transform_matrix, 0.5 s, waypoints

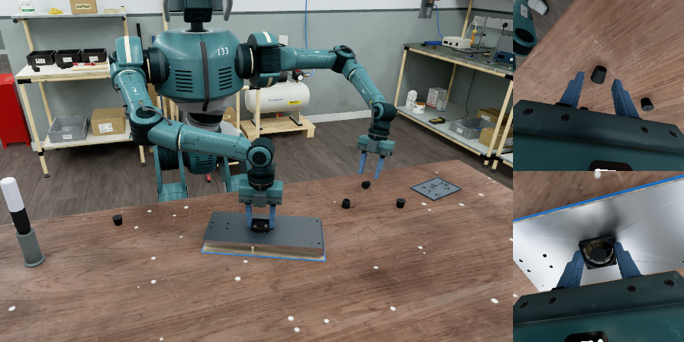R 494 72 56, 0 0 -100, 37 93 0, 48. L 312 516 51, 16 -20 -97, 77 64 0, 45. Base. Camera 1296 -184 656, -85 26 -47, 29 96 1
right matrix: -0.928 0.372 0.001 0.494 0.372 0.928 0.002 0.072 0.000 0.002 -1.000 0.056; gripper: 0.048
left matrix: -0.619 0.768 0.164 0.312 0.742 0.640 -0.199 0.516 -0.258 -0.002 -0.966 0.051; gripper: 0.045
base: 0.000 0.000 0.000

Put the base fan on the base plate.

right matrix: -0.928 0.372 0.002 0.494 0.372 0.928 0.002 0.072 -0.001 0.003 -1.000 0.052; gripper: 0.039
